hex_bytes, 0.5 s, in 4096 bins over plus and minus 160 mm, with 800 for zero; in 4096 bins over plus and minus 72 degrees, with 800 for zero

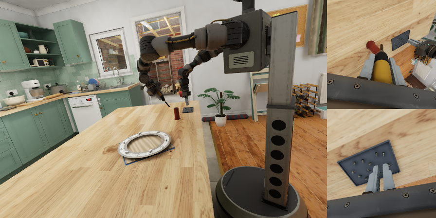R 165 389 1414, 4 100 -2, 35 1 94, 9. L -54 239 1171, 43 82 37, 51 -56 65, 30. Base. Camera 440, -4 28 96, 99 15 0

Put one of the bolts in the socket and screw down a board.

86286B8E28027EF89CEA3800800800800800800FCD800800800
